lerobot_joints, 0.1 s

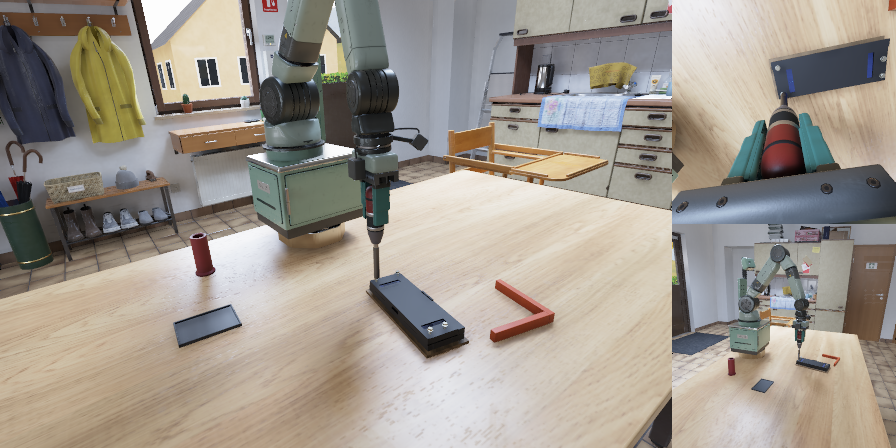R joints -5 28 -11 129 14 23 85, 365 -60 938, 1 0 -100, 98 -22 1, 35. Camera 888 -491 1195, -78 50 -37, 56 82 -6
{"j1.pos": -4.7, "j2.pos": 28.4, "j3.pos": -11.2, "j4.pos": 129.1, "j5.pos": 14.1, "j6.pos": 23.2, "j7.pos": 84.6, "grip.pos": 37}

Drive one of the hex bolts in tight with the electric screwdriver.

{"j1.pos": -4.0, "j2.pos": 28.8, "j3.pos": -10.5, "j4.pos": 129.2, "j5.pos": 14.6, "j6.pos": 22.8, "j7.pos": 84.0, "grip.pos": 0}
